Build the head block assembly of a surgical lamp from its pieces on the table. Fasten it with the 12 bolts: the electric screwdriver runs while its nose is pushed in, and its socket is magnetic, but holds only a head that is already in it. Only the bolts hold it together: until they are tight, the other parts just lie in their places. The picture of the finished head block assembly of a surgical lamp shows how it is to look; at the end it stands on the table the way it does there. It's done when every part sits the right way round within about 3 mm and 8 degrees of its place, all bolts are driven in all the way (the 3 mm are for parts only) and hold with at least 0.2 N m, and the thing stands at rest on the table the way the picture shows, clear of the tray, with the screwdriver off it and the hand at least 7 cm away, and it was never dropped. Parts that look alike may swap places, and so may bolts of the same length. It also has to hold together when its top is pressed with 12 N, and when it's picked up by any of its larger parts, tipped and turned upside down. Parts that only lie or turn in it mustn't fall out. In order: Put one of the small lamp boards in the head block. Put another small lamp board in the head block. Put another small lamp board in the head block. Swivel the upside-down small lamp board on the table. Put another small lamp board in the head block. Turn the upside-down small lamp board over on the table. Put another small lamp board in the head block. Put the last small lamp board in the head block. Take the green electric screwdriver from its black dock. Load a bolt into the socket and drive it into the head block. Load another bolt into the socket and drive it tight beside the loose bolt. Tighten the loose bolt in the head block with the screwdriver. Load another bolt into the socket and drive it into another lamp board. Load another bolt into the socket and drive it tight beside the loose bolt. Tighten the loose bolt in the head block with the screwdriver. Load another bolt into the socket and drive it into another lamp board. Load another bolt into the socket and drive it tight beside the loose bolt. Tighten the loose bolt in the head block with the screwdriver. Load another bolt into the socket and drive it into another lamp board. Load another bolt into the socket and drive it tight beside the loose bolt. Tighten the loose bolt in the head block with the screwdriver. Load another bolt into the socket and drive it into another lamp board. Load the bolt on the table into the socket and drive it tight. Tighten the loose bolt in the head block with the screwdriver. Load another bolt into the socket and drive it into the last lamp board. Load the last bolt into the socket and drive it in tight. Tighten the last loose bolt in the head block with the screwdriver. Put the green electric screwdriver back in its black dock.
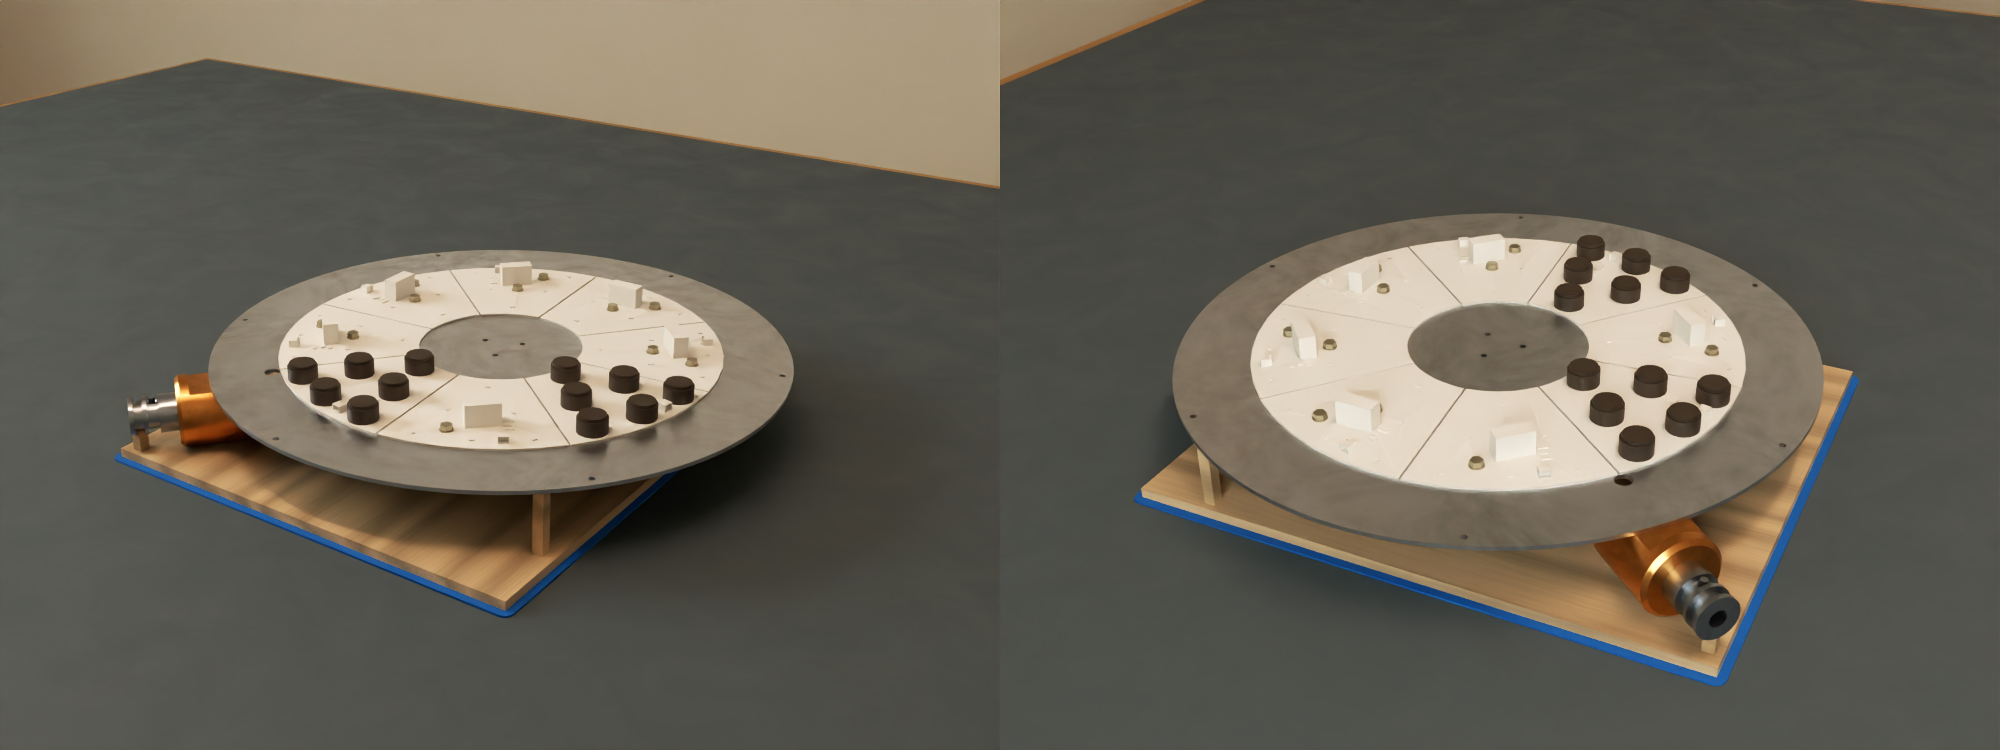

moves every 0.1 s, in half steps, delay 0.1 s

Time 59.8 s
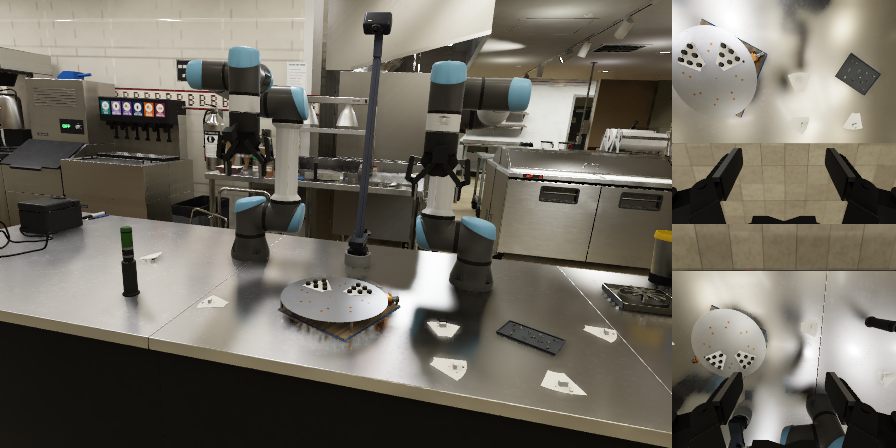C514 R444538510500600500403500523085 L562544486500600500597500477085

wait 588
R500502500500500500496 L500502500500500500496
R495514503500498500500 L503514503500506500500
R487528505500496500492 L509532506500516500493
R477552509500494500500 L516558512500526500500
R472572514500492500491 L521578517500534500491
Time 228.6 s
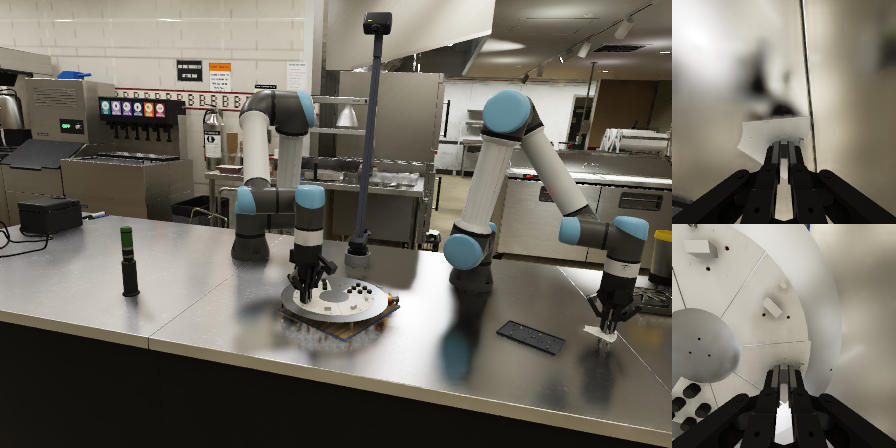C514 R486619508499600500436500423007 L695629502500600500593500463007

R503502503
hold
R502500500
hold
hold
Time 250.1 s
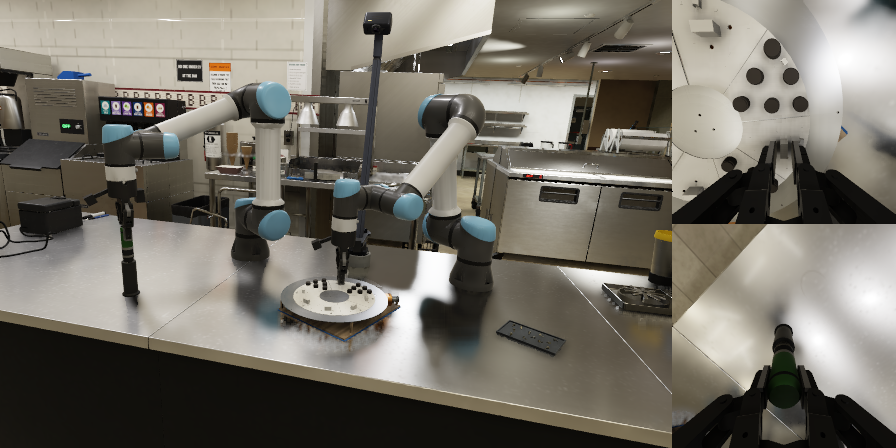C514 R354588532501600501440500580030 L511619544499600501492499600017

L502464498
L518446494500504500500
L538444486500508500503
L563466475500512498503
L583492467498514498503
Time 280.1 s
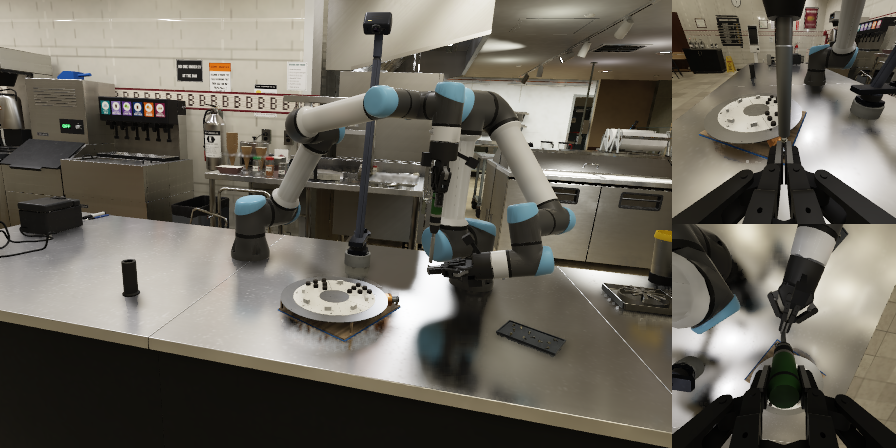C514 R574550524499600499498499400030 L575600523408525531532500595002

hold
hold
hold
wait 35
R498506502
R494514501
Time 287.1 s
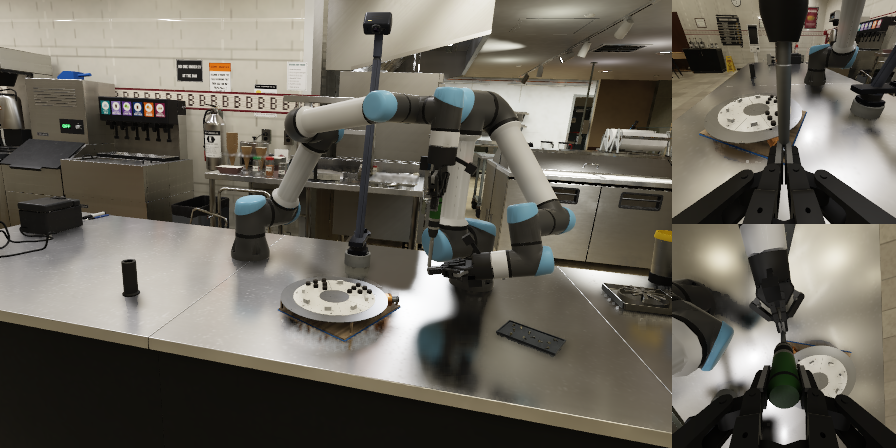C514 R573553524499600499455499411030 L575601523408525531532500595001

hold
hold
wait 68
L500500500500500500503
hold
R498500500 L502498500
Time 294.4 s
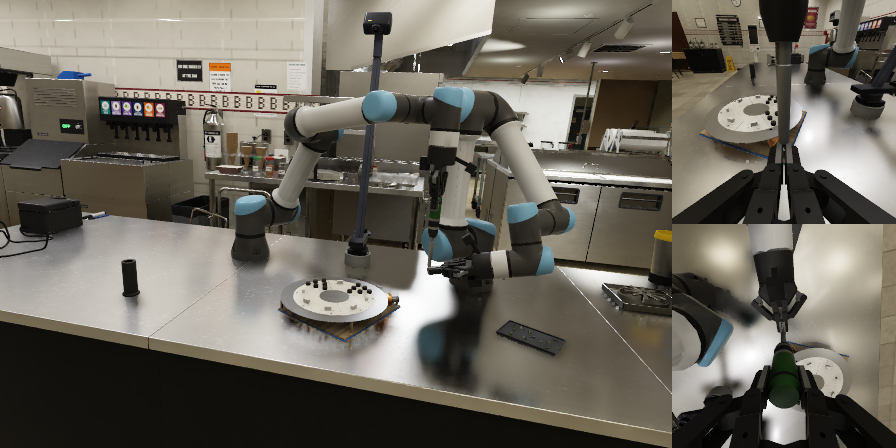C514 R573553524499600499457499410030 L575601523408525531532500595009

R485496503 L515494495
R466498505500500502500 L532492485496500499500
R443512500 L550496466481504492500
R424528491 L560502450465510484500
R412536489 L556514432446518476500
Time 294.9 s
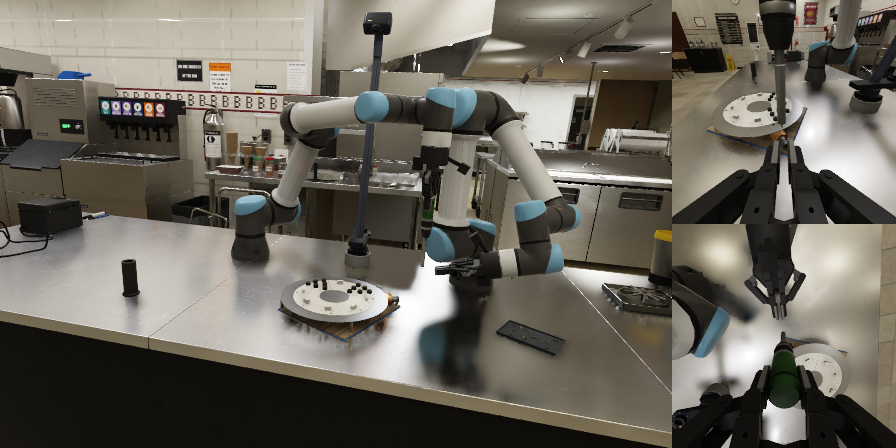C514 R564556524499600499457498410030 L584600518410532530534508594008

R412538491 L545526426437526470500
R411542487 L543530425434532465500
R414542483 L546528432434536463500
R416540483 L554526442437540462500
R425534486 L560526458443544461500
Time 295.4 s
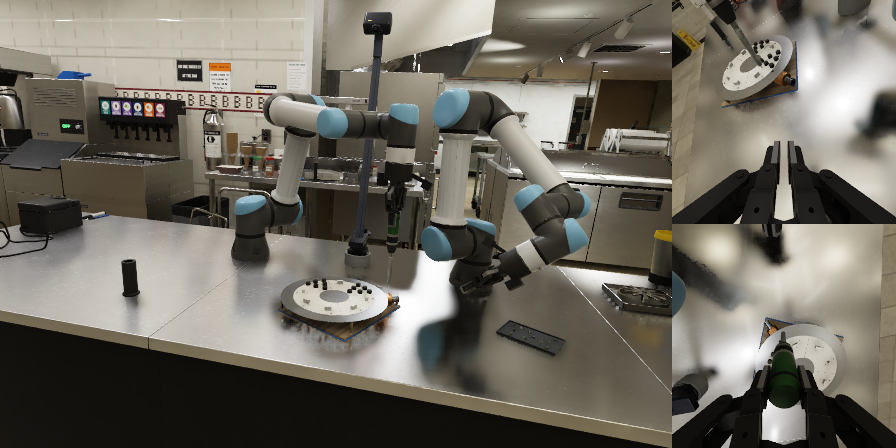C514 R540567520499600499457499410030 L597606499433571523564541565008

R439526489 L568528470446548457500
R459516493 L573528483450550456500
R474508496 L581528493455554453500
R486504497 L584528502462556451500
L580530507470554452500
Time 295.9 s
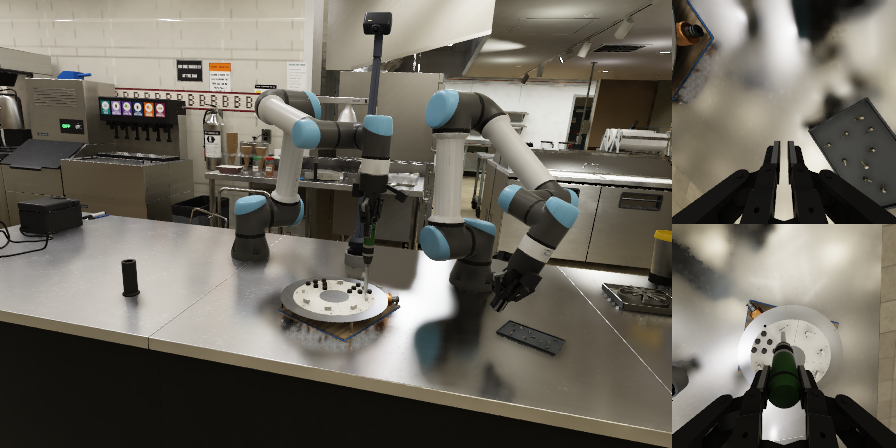C514 R527573517499600499457498410030 L618614494473596507596526508008

L574536508477548456500
L548540504486532468500
L518538502495514485500
L504528501
L500518500
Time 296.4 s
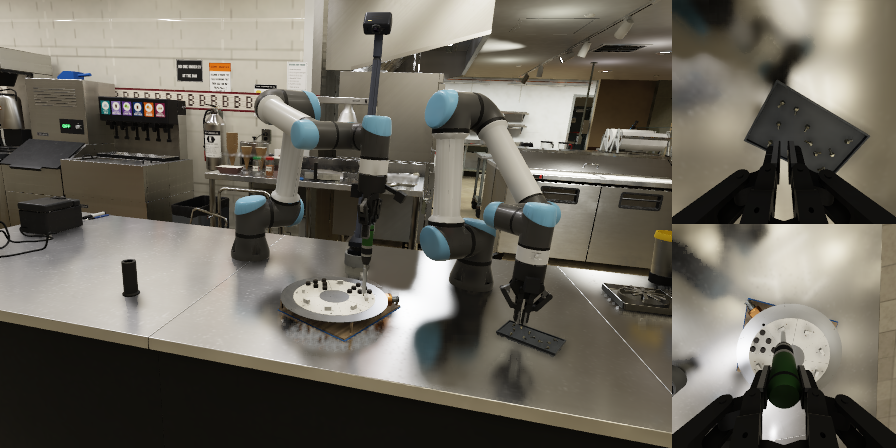C514 R527573517499600499457498410030 L631623495499600498597500477008

L498508500
hold
L500500500
hold
hold
hold
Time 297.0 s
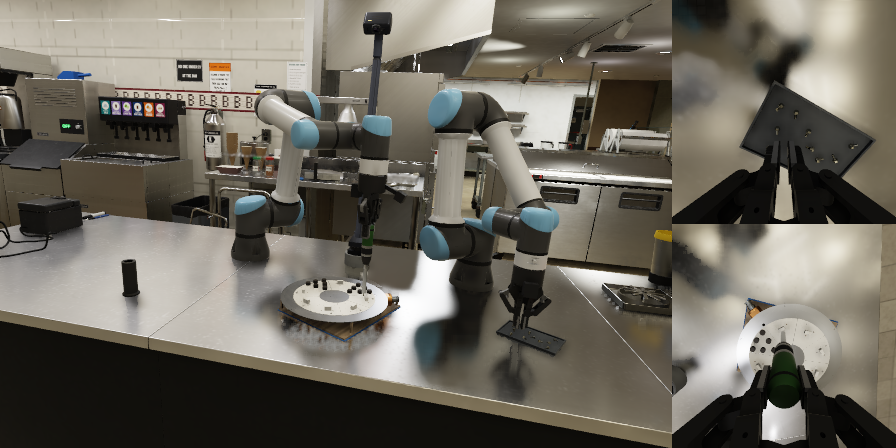C514 R527573517499600499457498410030 L630625495500600498597499476008

hold
hold
hold
hold
hold
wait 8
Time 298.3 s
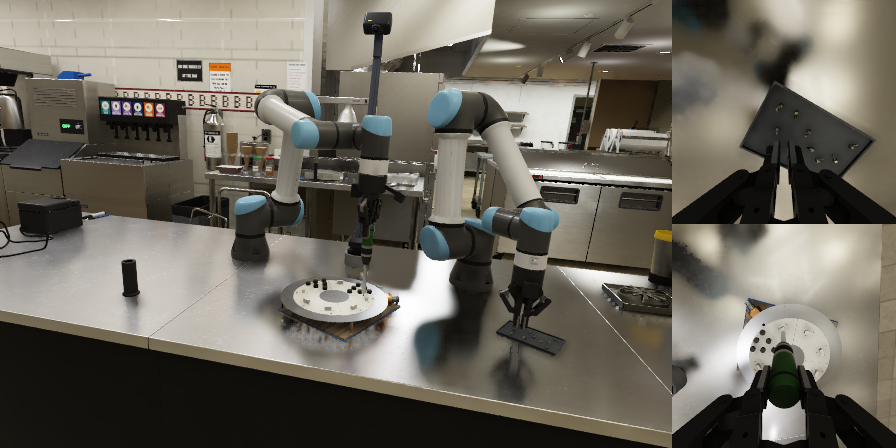C514 R527573517499600499457498410030 L630625495500600498597499477008

hold
hold
hold
hold
hold
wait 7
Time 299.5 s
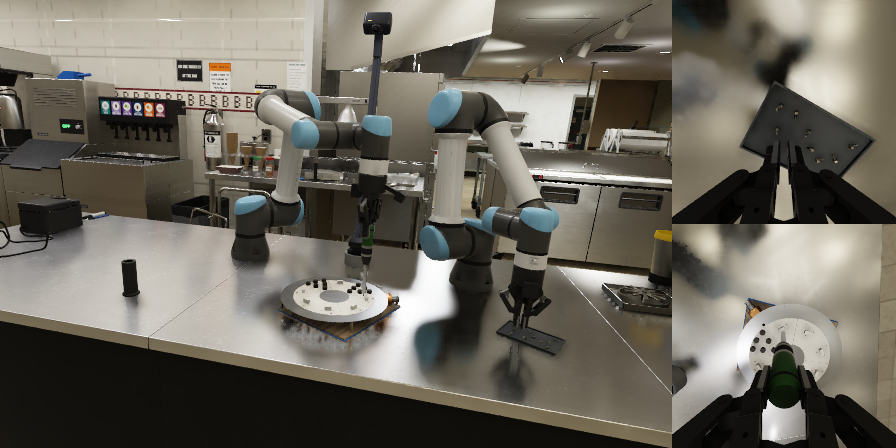C514 R527573517499600499457498410030 L630625495500600498597499477008

hold
hold
hold
hold
hold
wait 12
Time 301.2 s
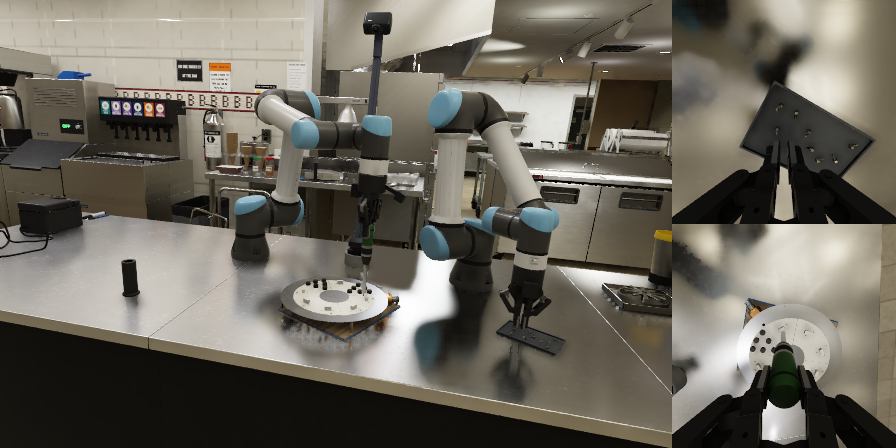C514 R527573517499600499457498410030 L630625495500600498597499477008

hold
hold
hold
hold
hold
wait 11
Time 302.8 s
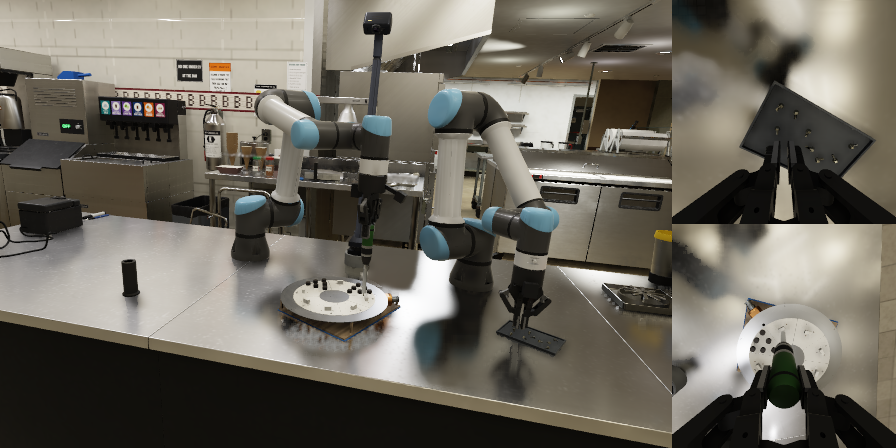C514 R527573517499600499457498410030 L630625495500600498597499477008

R500500500
R496506501 L495508503500508500500
R494514501 L488516508500516500500
R496514501 L488520508500516500500
R498510500 L493518505500512500500
R500506500 L496514501
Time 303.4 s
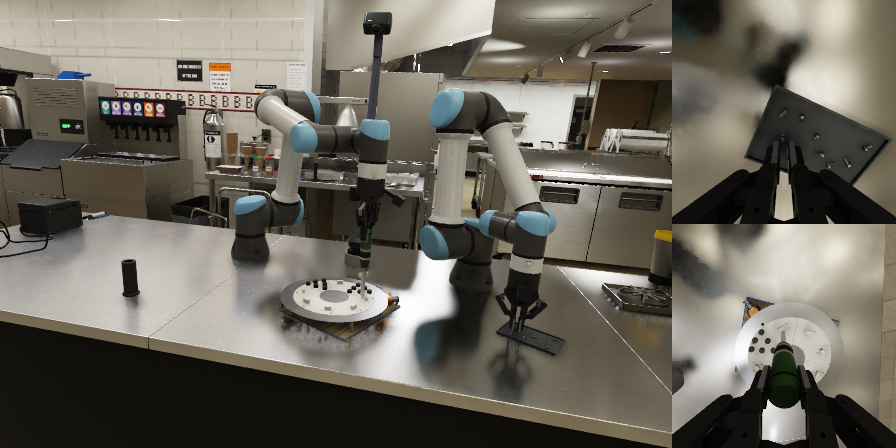C514 R526576517499600499457498410030 L628629496500600498594499466008

R500504500 L498510502
hold
R500502500
hold
hold
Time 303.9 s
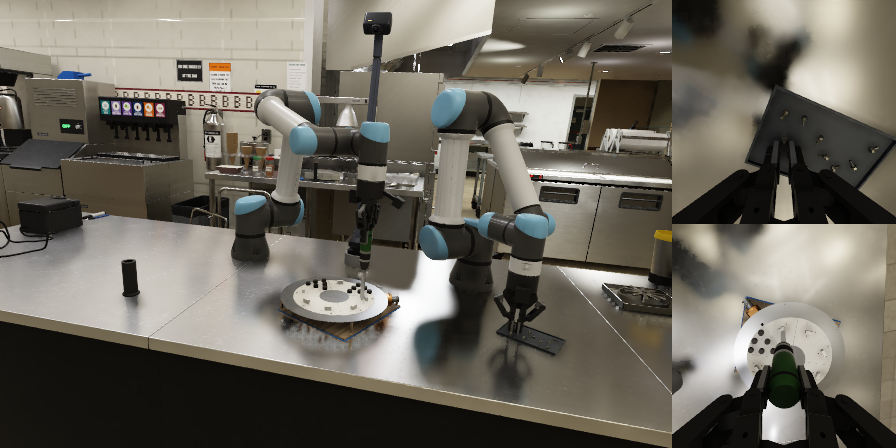C514 R526577517499600499457498410030 L628630496500600498594499466008

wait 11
L500504500500500500495
R502498498
L500504500500500500495
R502500498
hold
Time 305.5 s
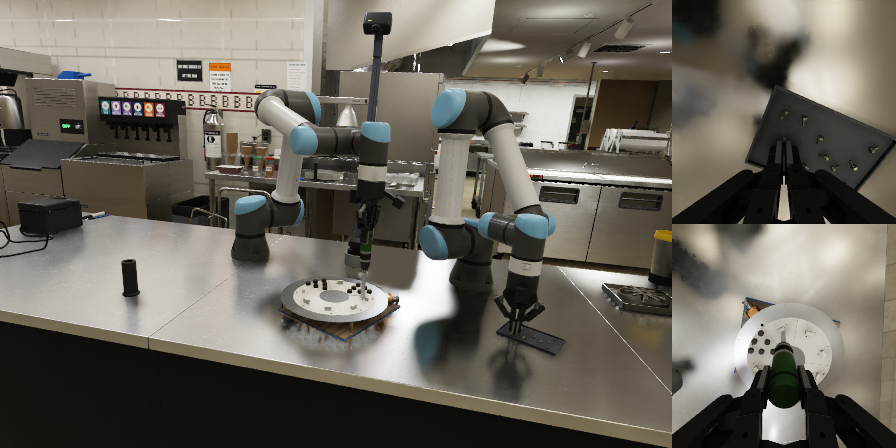C514 R526577517499600499457498410030 L628630496500600498594500466002

R500502500
hold
R500502500
R502502502
R499502504
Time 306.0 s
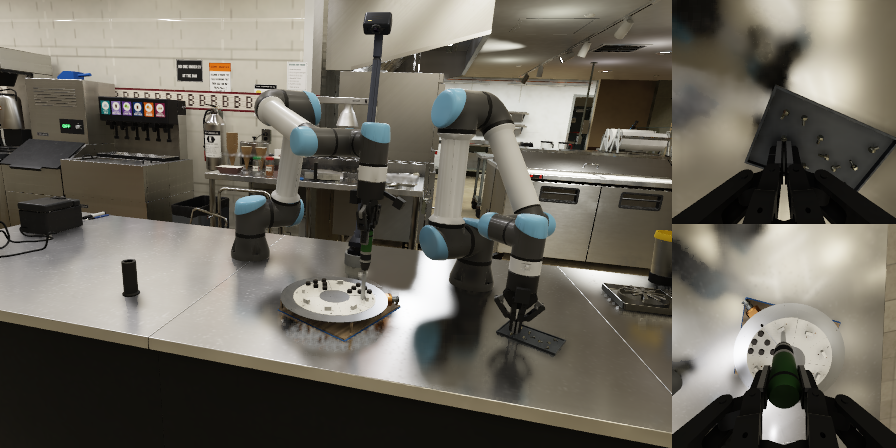C514 R526578517499600499457498410030 L628630496500600498594499466001

R495502503
R496502499502500500500
R499500496
R503502497
R504502499
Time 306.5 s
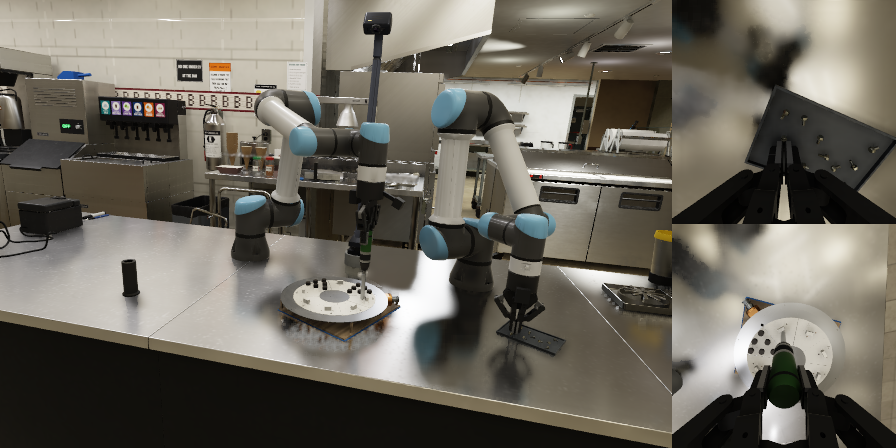C514 R526578517499600499457499410030 L628630496500600498594499466001

R503502503
R499502504
hold
R496502499
hold
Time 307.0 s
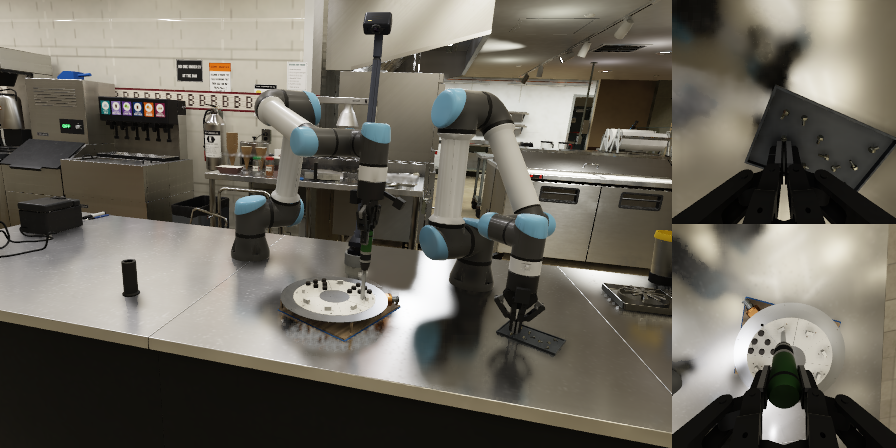C514 R526578517498600499457498410030 L628630496500600498594499466001

R500502498
hold
hold
hold
hold
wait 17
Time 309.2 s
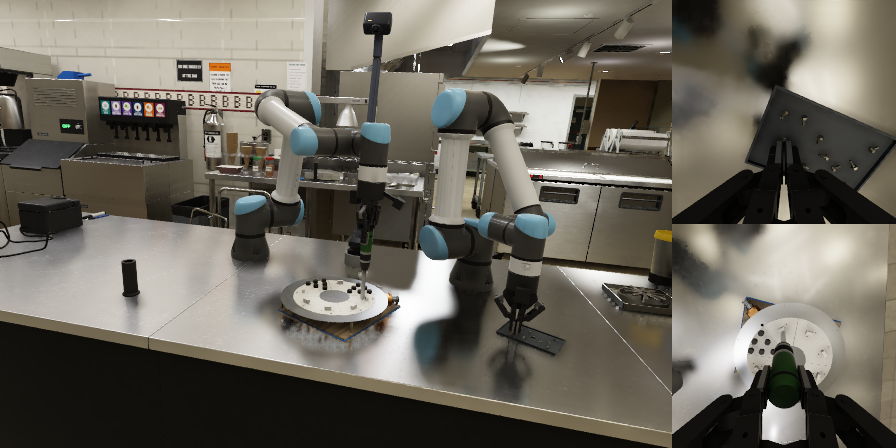C514 R526578517498600499457499410030 L628630496500600498594499466001

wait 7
L500496500
R500506500 L500482500
R500508500 L496460501499496504500
R500510500 L487438505504486511500
R500510498 L475434513512472521500
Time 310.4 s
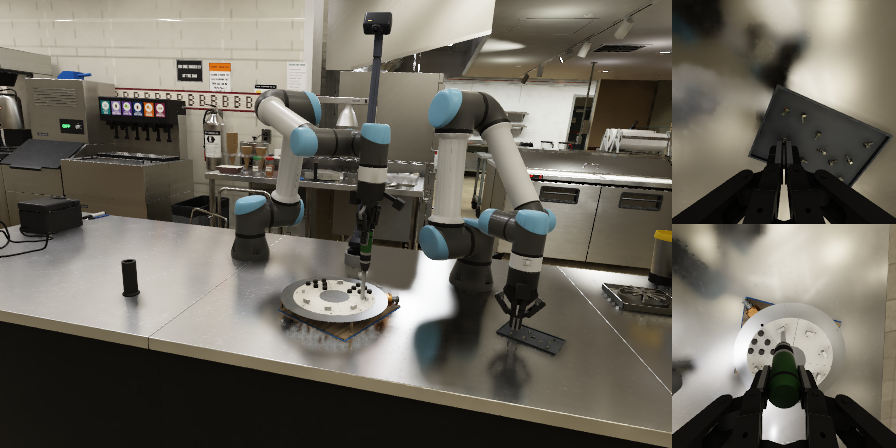C514 R526578517498600499457499410030 L627624497498600497595501468002

R500510498 L458450524521456535500
R500510500 L448470530527448543500
L444476531533444544500
L442478532540446544500
L442480532544448542500
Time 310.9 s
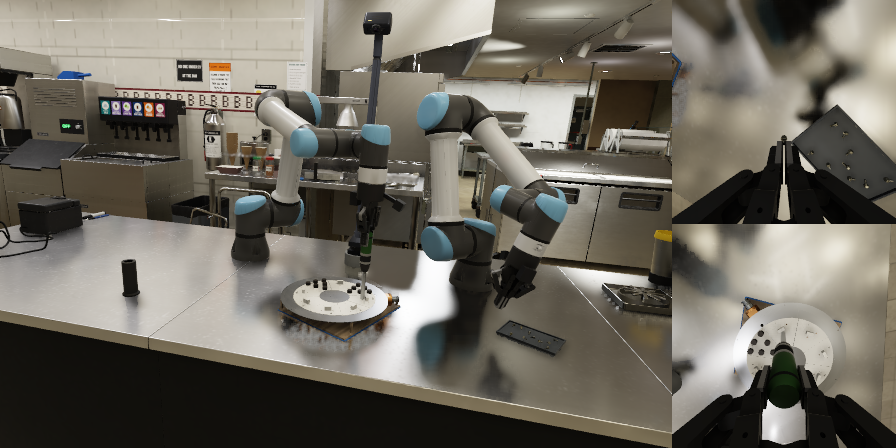C514 R526579517498600499457499410030 L615613503464593510593534515001

L442480532547450539500
L442478532553452538500
L444476533557456537500
L444476531560462536500
R500506500 L442476530562466534500
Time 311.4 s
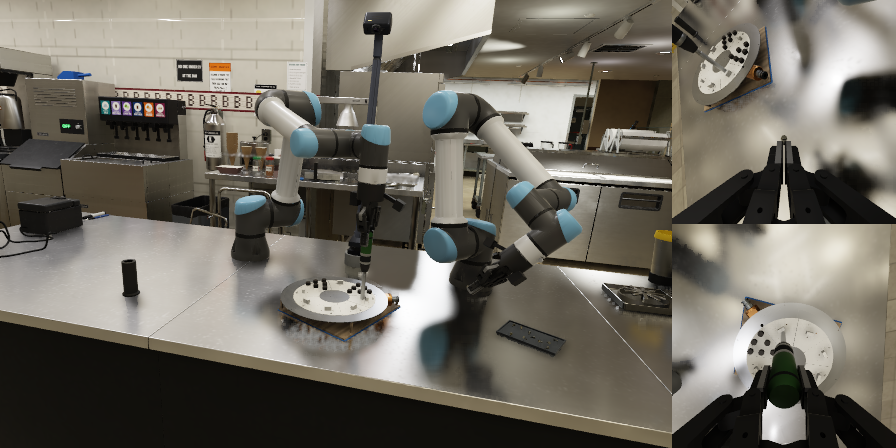C514 R526579517498600499457499410030 L600608511432569522564542565002

R500500500 L442476530566468533500
R500496500 L440476530565474531500
L434478531560482527500
L436484529546488522500
L450494522524492511500
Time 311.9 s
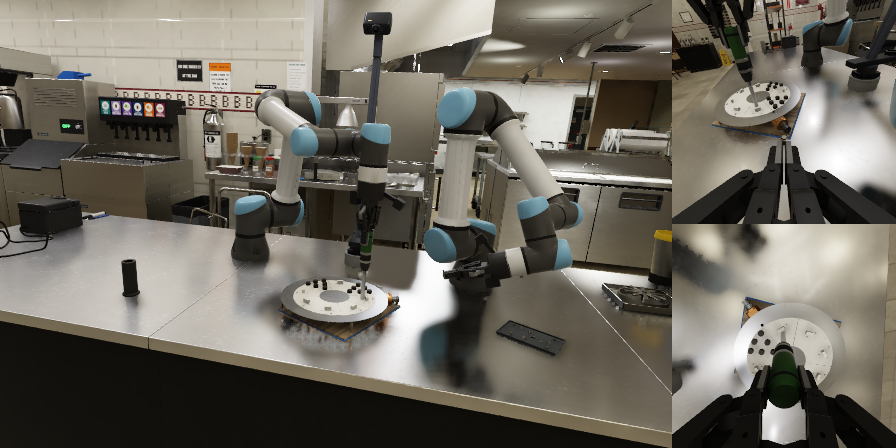C514 R526578517498600499457499410030 L584601520410532531535509593001

L466500513507496504500
L480500508
L489500504
L496500501
hold
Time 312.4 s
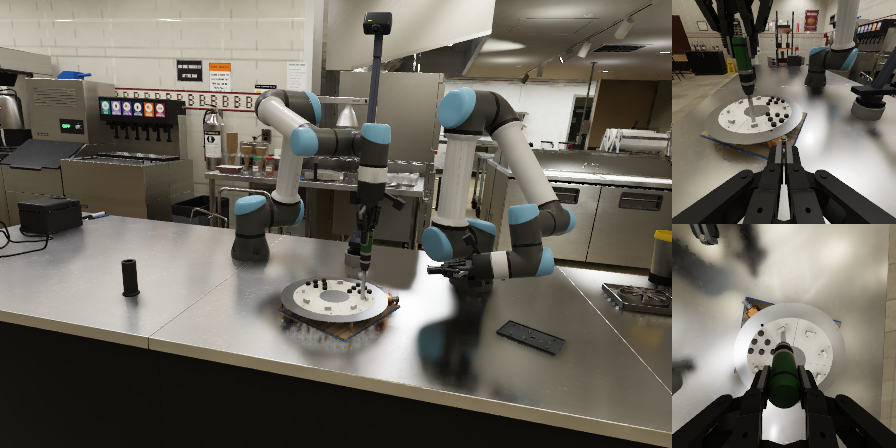C514 R526578517498600499457499410030 L575601523408524531532500595002

R500500498
hold
hold
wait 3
R500498500
R500484500
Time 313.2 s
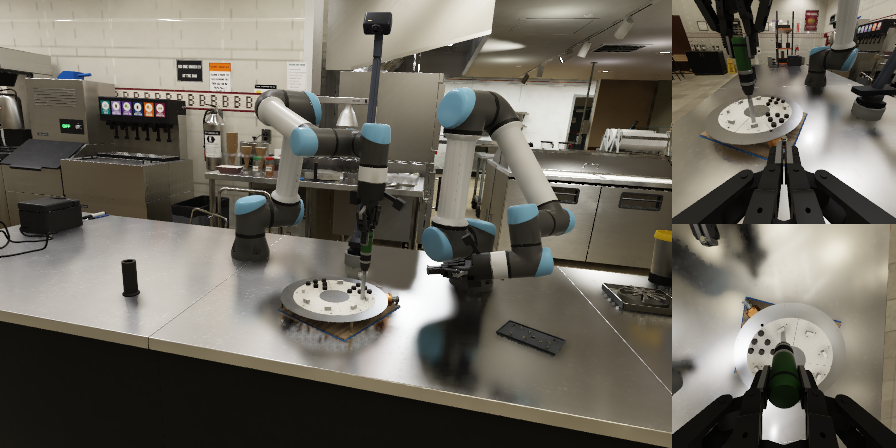C514 R526578517498600500457499410030 L575601523408524531532500595002

R504464501
R524444503
R548440506
R567442511
R581446514
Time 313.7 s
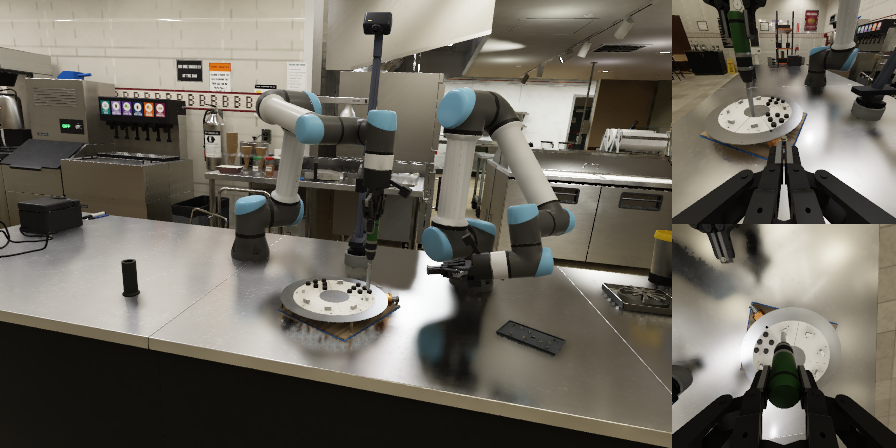C514 R533567518498600499457498410030 L575601523408524531532500595002

R584448517
R582452516
R583456514
R585460515
R585464515
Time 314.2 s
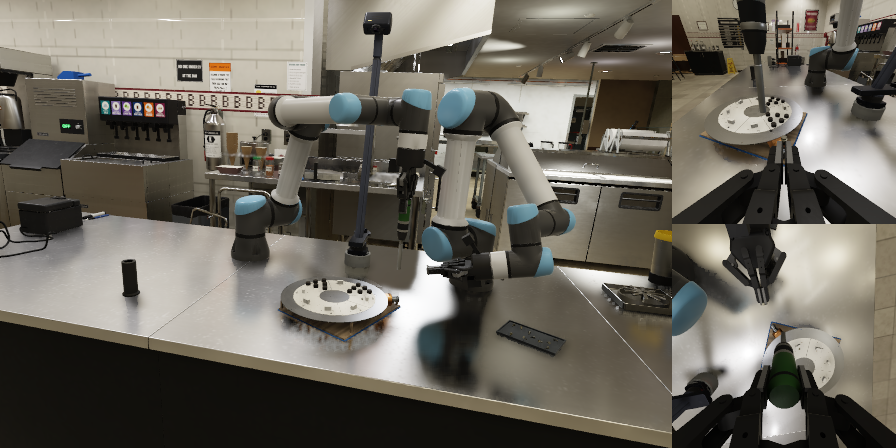C514 R556553523498600499457498410030 L575601523408524531532500595002

R578474509
R559490501
R539502492
R524504493
R515502497
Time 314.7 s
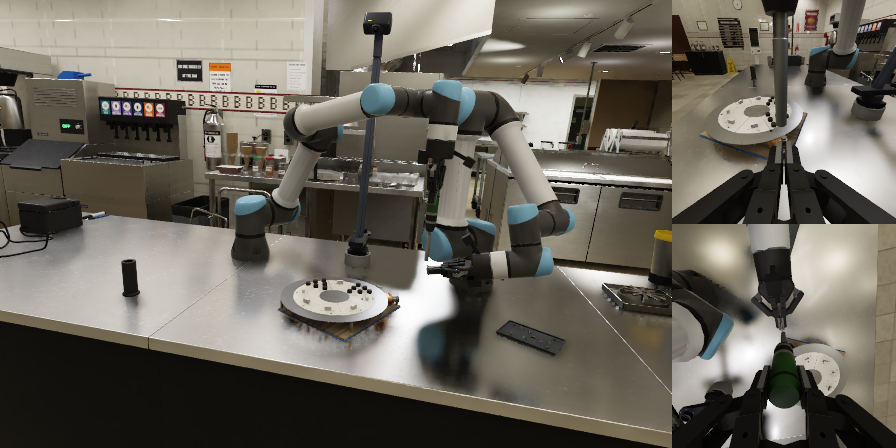C514 R572549524498600499457498410030 L575601523408524531532500595002

hold
hold
hold
hold
hold
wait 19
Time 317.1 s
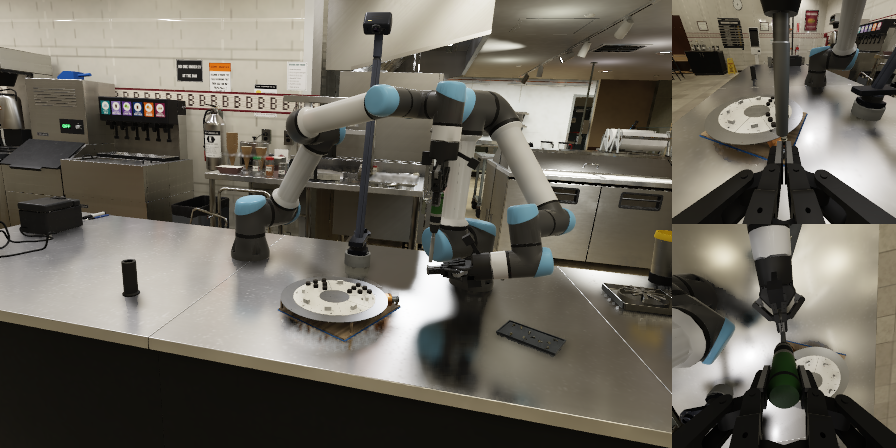C514 R574550523498600499457498410030 L575601523408524531532500595002

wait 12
R498504502
R493510505
R491512504
R495510503
R500506502
R504500501
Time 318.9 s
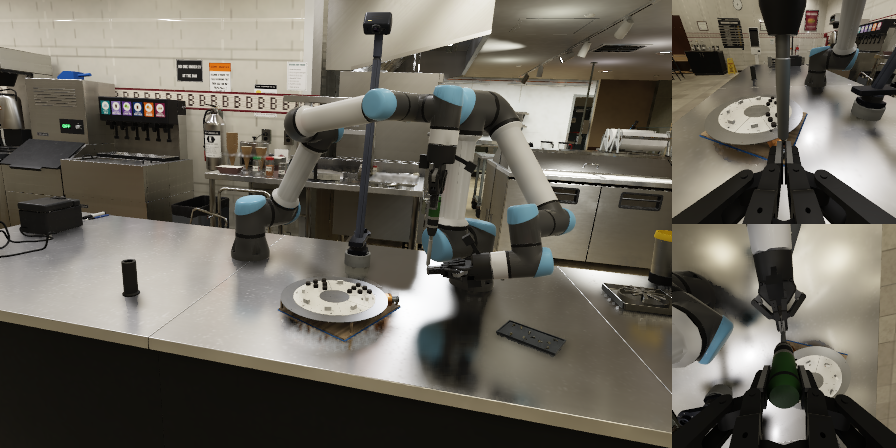C514 R572553524498600499457499410030 L575601523408524531532500595001

R504500501
R501500506
R497500503
R494500499
R495500495
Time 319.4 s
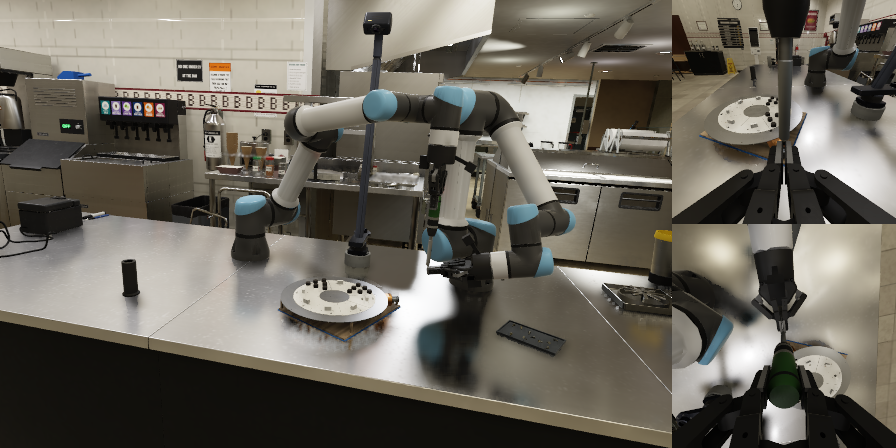C514 R572553525498600498457498410030 L575601523408524531532500595001

R501500494
R504500499
R503500503
R501498504
R500500502
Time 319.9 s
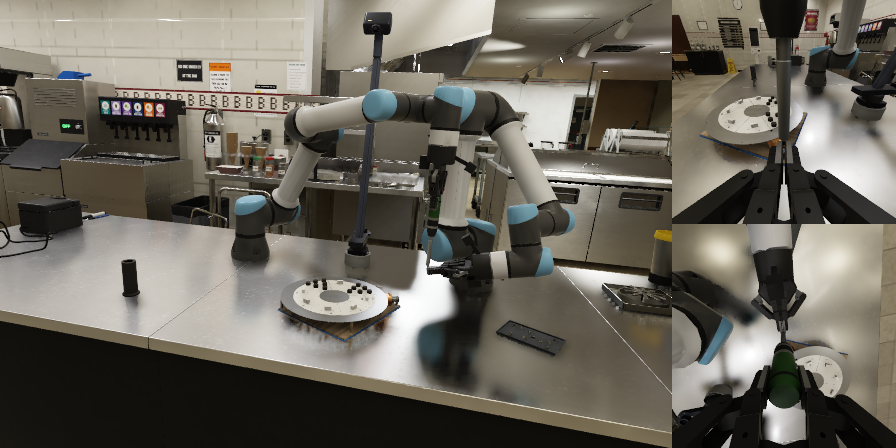C514 R572553524498600499457498410030 L575601523408524531532500595001

R498500500500480498500
R500502498500454500500
R502502498500428500500
R502502498500410500500
R502502498500402498500
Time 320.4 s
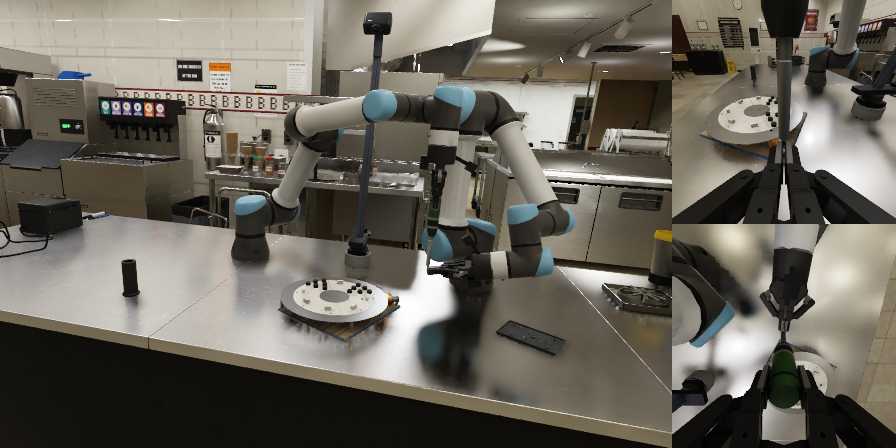C514 R572553524498600499497498400030 L575601523408524530532500595002

R502502498500400498500
R502502500500406498500
R500502500500422498500
R500502500500470498500
R500502500500530498500
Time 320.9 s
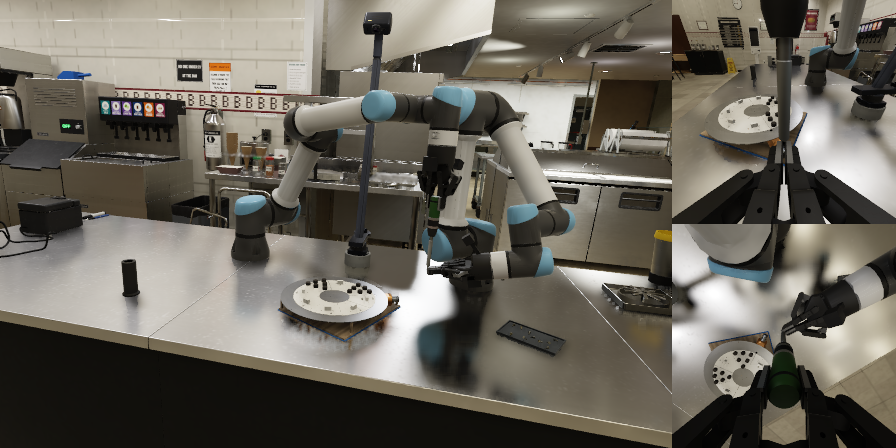C514 R573553524499600498568499427030 L575601523408524531532500595002

R502502500500570498500
R502502500500586498500
R502502500498584500500
R502502500498572498500
R500502500500548498500
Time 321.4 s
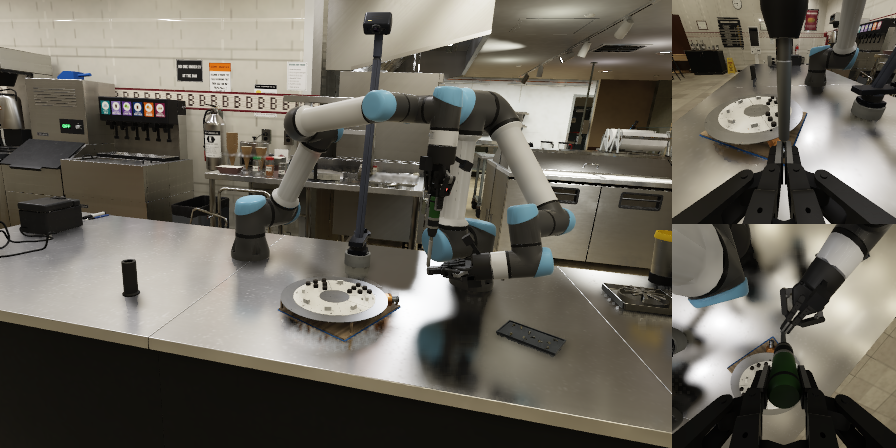C514 R573553524499600498520499402030 L575601523408524531532500595002

R500500500500520498500
hold
hold
hold
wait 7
R502496498
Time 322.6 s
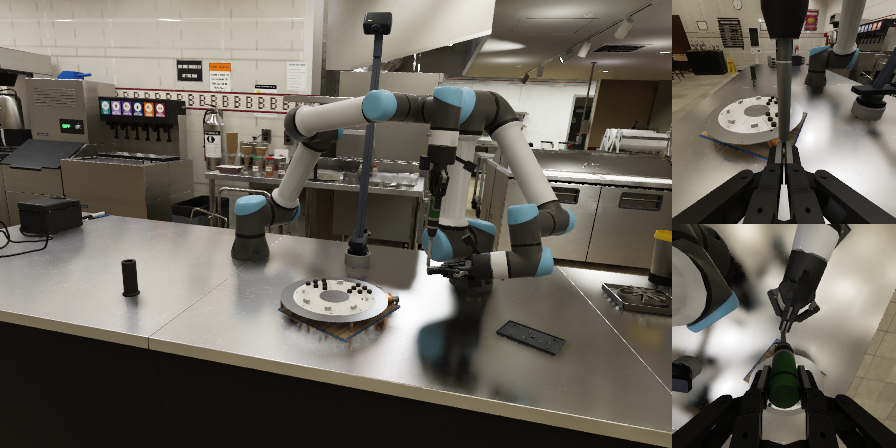C514 R573553524499600498498498400030 L575601523408524531532500595001

R502486498
R504478499
R504480499
R504490499
hold
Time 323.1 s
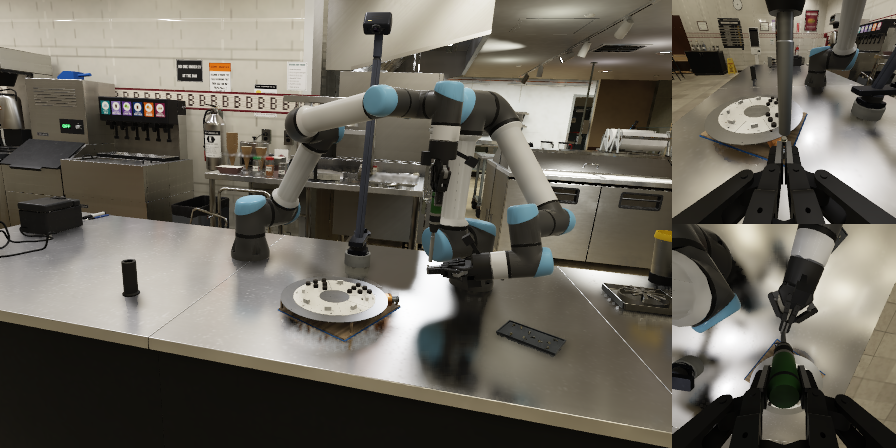C514 R573550524499600499498499400030 L575600523408524531532500595001

hold
hold
hold
hold
hold
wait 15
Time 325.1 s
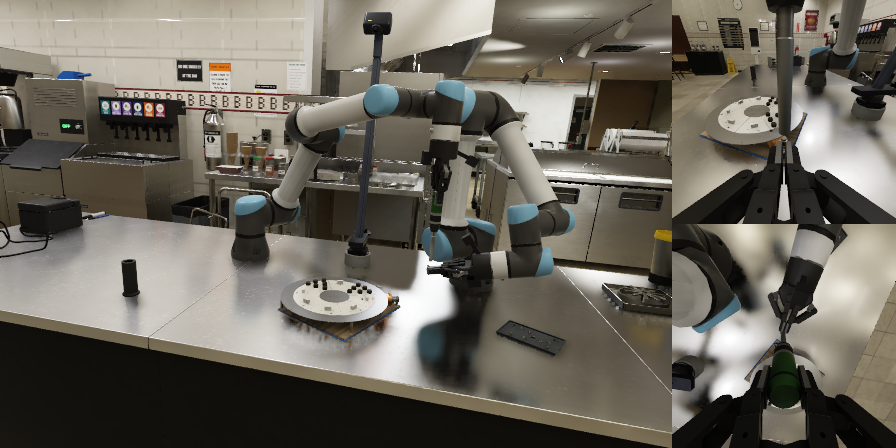C514 R574549524499600499498499400030 L575601523408524531532500595002

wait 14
R498506500
R492514500
R491516502
R495510503
R502504500
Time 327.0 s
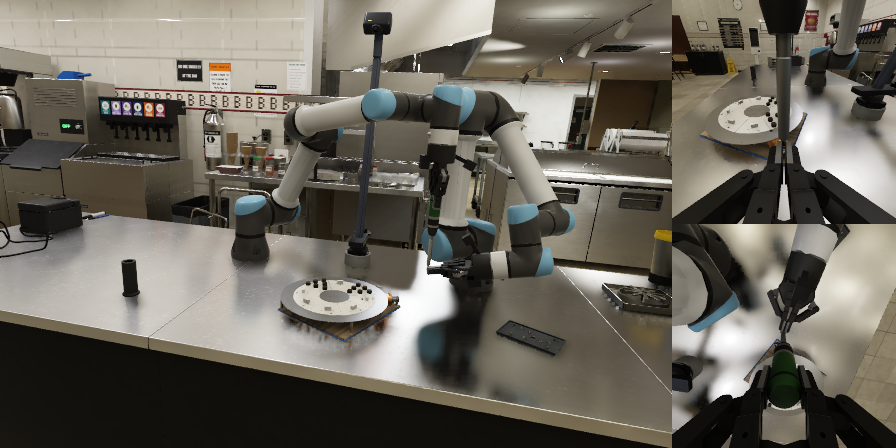C514 R572552524499600499498499400030 L575601523408524531532500595002

R504502499
R503500497
R495498495
R492498498
R495498505
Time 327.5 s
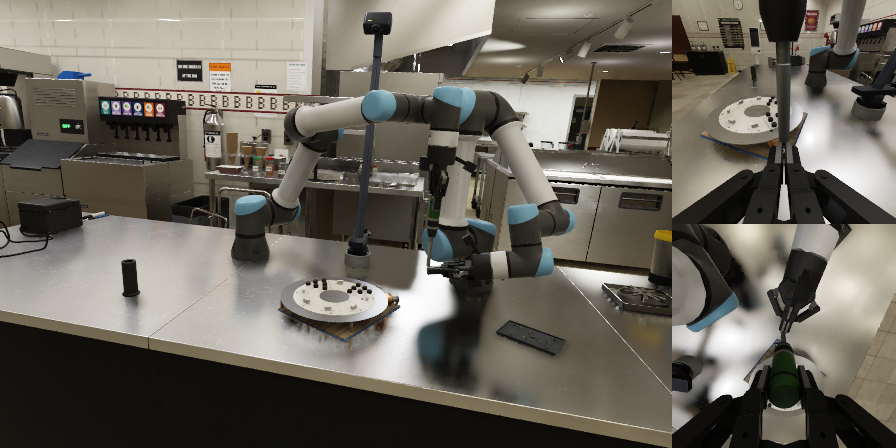C514 R572553523499600500498500400030 L575600523408524530531500595002

R503498507
R505498503
R504498499
R501498494
R499496496
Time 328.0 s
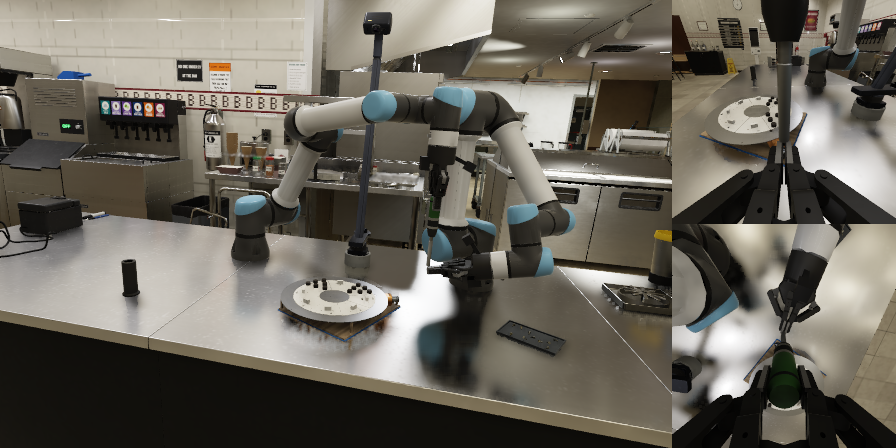C514 R573553524499600499498499400030 L575600523408524530531500595002

R496496499500502498500
R498498502498520500500
R502498500498546500500
R502500500500572500500
R502500500500590500500
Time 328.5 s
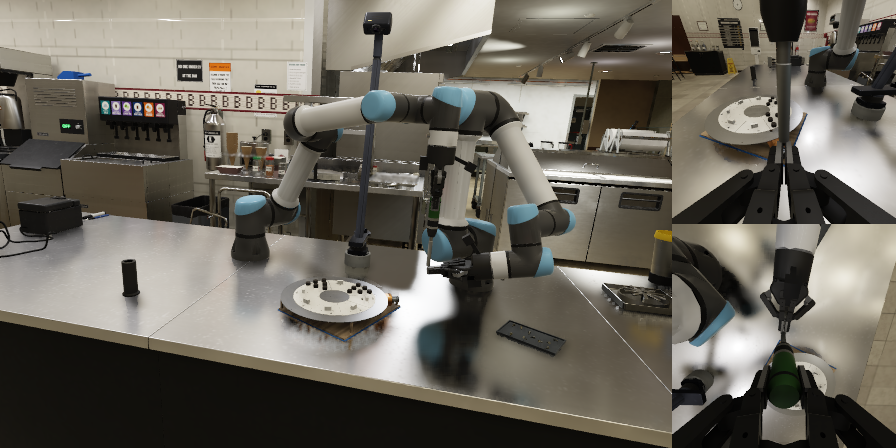C514 R572553524499600499467499406030 L575601523408524531532500595002

R502500500500598500500
R502500500500600500500
R502500500500594500500
R502500500500580500500
R500500500500530500500
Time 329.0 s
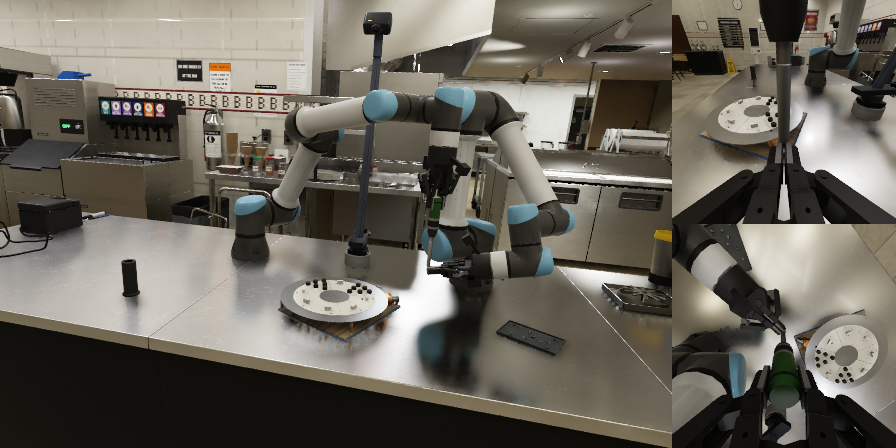C514 R573553524498600500409498459030 L575601523408524531532500595001

R500500502500470498500
R500500500500430500500
R500500500500414500500
R500500500500418500500
R498498502500430500500
